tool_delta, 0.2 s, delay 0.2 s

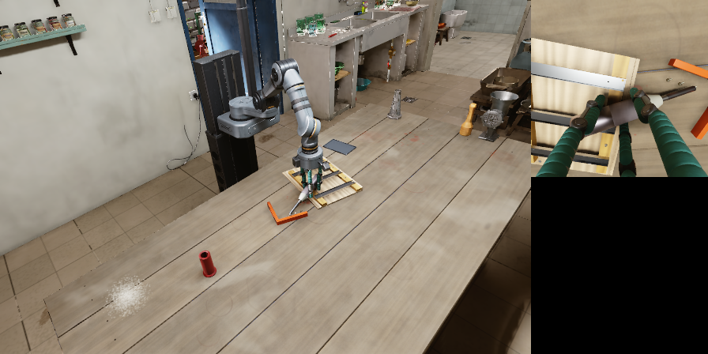R 111 853 1070, 2 100 1, -19 1 -98, 52. Base. Camera 1657, -6 58 81, 99 10 0

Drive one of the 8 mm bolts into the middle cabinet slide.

R488516499500499498461
